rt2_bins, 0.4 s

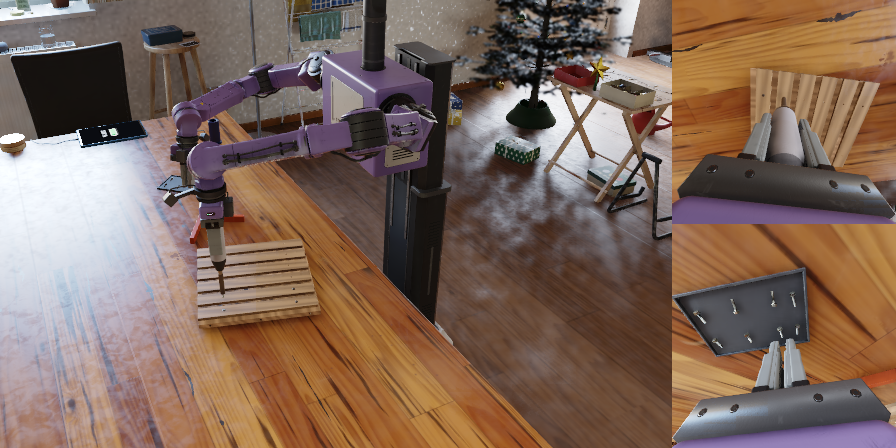R 520 -326 33, 13 15 -98, -75 66 0, 9. L 594 273 177, 0 0 -100, -32 -95 0, 37. Base. Camera 883 1519 987, -37 -77 -52, -90 43 0

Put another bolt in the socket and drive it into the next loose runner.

0 128 128 128 128 128 128 230 128 127 126 128 128 128 181 128 128 128
